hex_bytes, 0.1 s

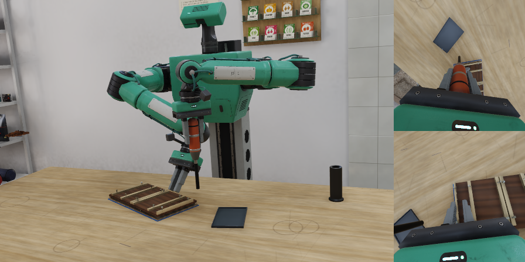R -107 447 1328, -43 81 -40, -68 0 73, 16. L -30 278 1278, 0 100 1, -94 0 -33, 34. Base. Camera 528, -1 19 98, 100 8 0

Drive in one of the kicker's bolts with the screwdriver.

7CB7D38457F6815821D9B7BF91A82D800800800FF8800800800
